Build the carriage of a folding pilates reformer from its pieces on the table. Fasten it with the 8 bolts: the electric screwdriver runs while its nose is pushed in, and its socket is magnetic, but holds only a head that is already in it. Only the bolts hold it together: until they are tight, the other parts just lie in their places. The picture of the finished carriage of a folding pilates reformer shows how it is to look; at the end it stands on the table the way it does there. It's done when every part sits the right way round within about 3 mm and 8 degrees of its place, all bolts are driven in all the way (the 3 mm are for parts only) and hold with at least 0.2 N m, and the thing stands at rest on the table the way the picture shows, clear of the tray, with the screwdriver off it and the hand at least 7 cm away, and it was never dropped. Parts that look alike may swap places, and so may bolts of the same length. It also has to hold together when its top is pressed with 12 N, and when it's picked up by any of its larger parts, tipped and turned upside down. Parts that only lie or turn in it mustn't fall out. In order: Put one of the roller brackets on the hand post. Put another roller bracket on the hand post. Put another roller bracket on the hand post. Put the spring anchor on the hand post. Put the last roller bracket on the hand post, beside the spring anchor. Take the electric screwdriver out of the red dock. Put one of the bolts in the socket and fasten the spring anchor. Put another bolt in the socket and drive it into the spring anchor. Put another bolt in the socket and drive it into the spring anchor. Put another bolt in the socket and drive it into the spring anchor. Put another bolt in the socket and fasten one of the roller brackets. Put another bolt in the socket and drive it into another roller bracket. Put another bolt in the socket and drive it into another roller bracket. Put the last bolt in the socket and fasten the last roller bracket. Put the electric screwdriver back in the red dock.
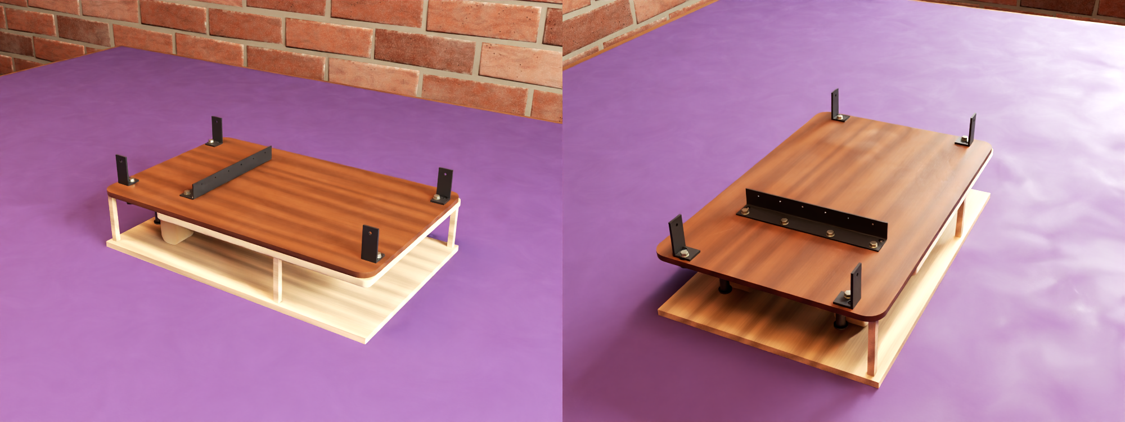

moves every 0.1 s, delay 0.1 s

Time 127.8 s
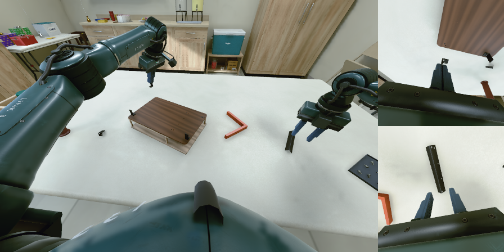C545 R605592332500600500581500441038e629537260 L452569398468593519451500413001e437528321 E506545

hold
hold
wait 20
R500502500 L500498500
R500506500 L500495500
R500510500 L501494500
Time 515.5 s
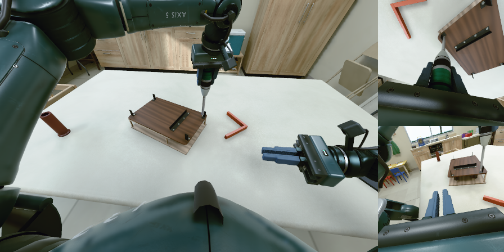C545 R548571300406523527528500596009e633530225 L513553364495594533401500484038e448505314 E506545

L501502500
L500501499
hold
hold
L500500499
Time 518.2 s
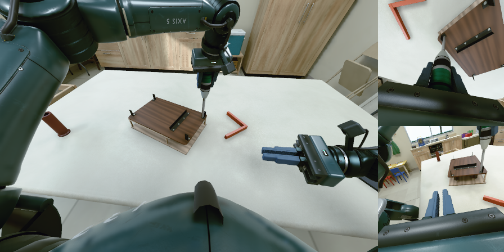C545 R548571300406523527528500596009e633530225 L513556364495594533401500484038e448506315 E506545

L500500500
hold
hold
L500500500
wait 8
L500501500
hold
L500502500
L500503500
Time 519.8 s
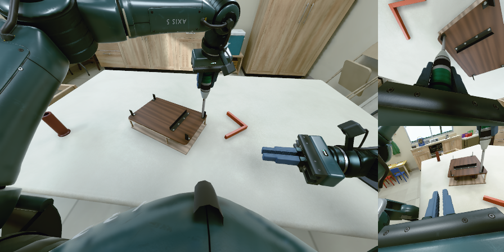C545 R548571300406523527528500596009e633530225 L513556364495594533401500484038e448506315 E506545

L501504500
L501505500
L501506500
L500506500
L500507500
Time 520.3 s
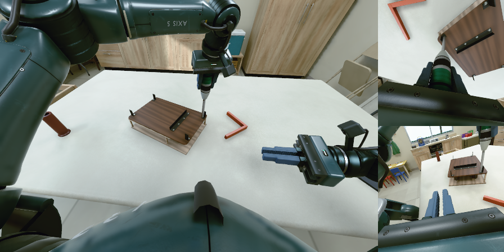C545 R548571300406523527528500596009e633530225 L513557364494594534401500484038e448506315 E506545

L500507500
L500508501
R500500501 L500509501
hold
hold
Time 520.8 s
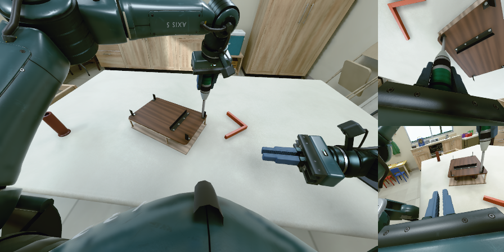C545 R548571301406523527528500596009e633530226 L513557364495594534401500484038e448506315 E506545

hold
hold
hold
hold
hold
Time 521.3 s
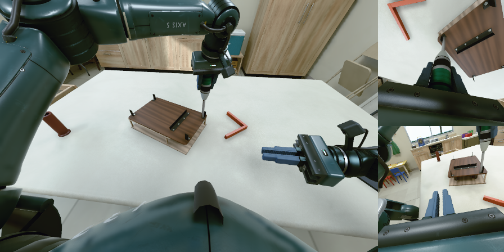C545 R548571301406523527528500596009e633530225 L513558364495594534401500484038e448506315 E506545

L500508500
hold
hold
hold
hold
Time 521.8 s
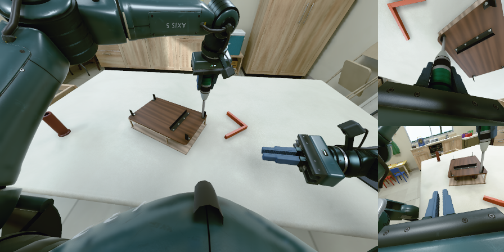C545 R548571301406523527528500596009e633530225 L513558364495594534401500484038e448506315 E506545

hold
hold
hold
hold
hold
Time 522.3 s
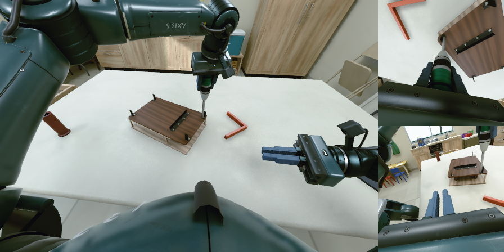C545 R548571301406523527528500596009e633530225 L513558364495594534401500484038e448506315 E506545

hold
hold
hold
hold
hold
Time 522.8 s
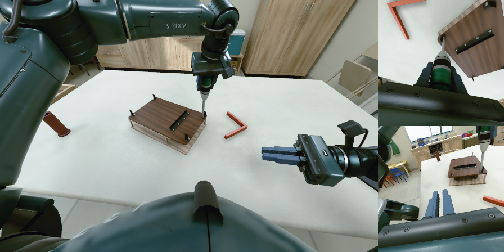C545 R548571301406523527528500596009e633530225 L513558364495594534401500483038e448507315 E506545

hold
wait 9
L500504500500498500500
L500501500500496500500
L500498500499493500500
L499496500499492500500
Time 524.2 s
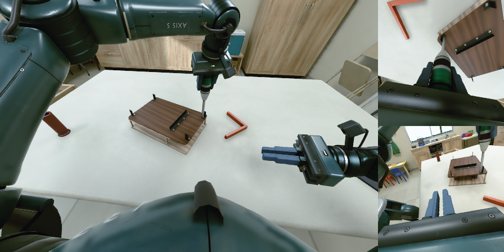C545 R548571301406523527528500596009e633530225 L513558364494594534402500481038e448506315 E506545

L500497500500500500500
L501497500500506500500
L500496500500499500500
L499495500500492500500
L500496500501499500500
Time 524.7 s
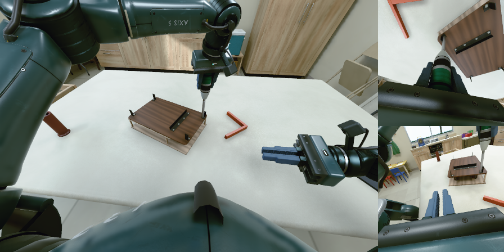C545 R548571300406523527528500596009e633530225 L513557364492594533403500477038e449506314 E506545

L501498500501507500500
L499498500500503500500
L497498499499497500500
L495498499
L493498500
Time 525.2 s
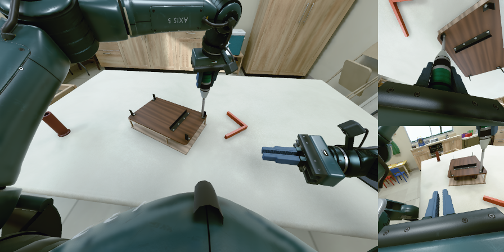C545 R548571301406523527528500596009e633530225 L513556364492594533403500477038e449505314 E506545

L494498501
L496499501
hold
hold
hold
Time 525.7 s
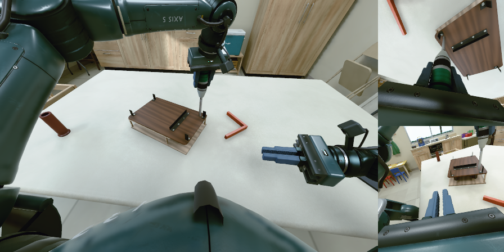C545 R548571300406523527528500596009e633530225 L510555364492594532403500476038e446505314 E506545

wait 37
L500496499
L500491499
L499484499
L497479499500499500500
L490477499
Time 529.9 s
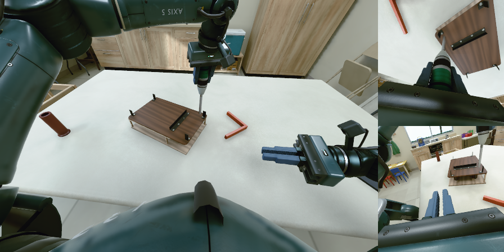C545 R548571300406523527528500596009e633530225 L510551364492594532403500476038e447504314 E506545

L480479498500498500500
L468486497500497500500e471490494
L459492497500497500500
L454495497500497500500
L453496497500496500500
